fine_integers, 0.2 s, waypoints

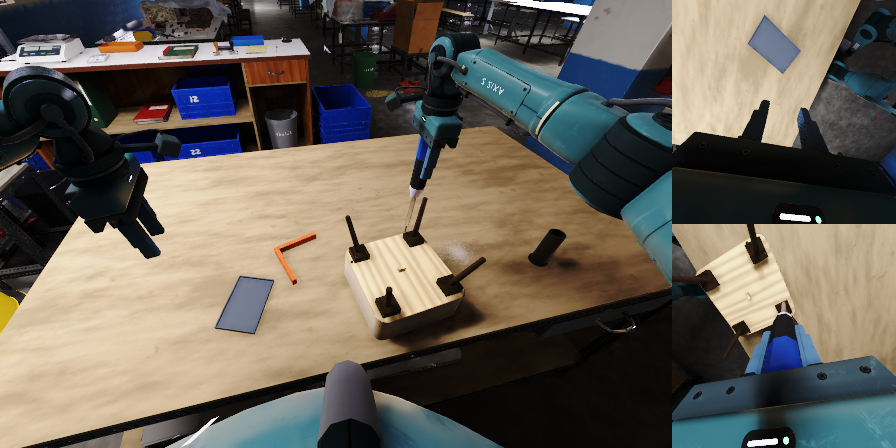R 631 -163 300, 0 2 -100, 99 17 0, 31. L 404 300 303, 2 -6 -100, -94 -34 0, 40. Base. Head 2 43. Camera 113 3 617, 73 3 -68, 4 -100 0
63078,-16314,29999,-20117,-23899,-242,3142,40361,30026,30283,25440,-17766,769,4000,0,0,0,357,7520

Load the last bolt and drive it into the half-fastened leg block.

63489,-16684,29899,-20181,-23983,-108,31,40148,30956,31084,25706,-17949,64,4000,1,-8,-1,386,7517
